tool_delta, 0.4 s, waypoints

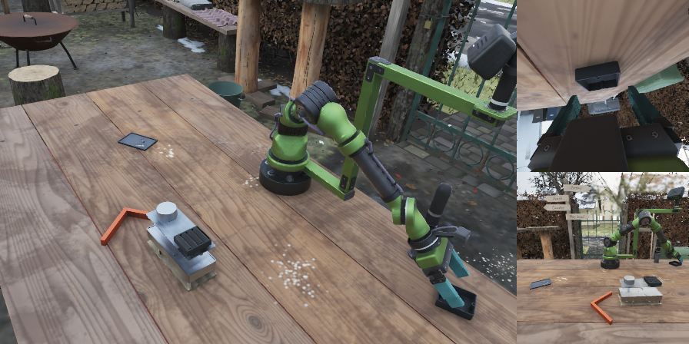R 509 703 614, 65 67 -37, 49 -1 87, 90. Camera 756, 4 56 82, 100 -7 0

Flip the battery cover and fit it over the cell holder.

R523499522500500500500
